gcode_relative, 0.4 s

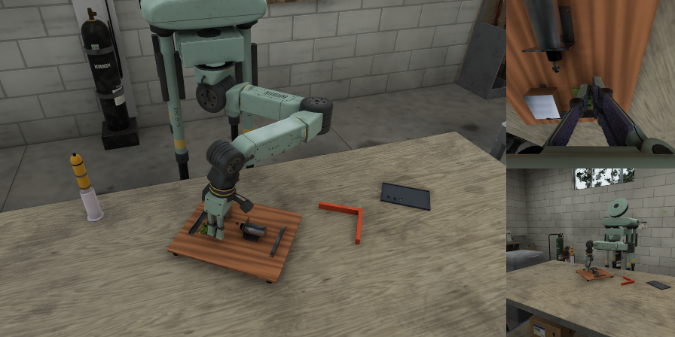R 662 -105 52, -8 -13 -99, 77 -63 3, 6. Base. Camera 1392 -207 779, -78 22 -58, 28 96 -1

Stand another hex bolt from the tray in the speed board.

G91 G1 X0.1 Y0.0 Z-1.6 A0.0 B0.0 C0.0 S0.5
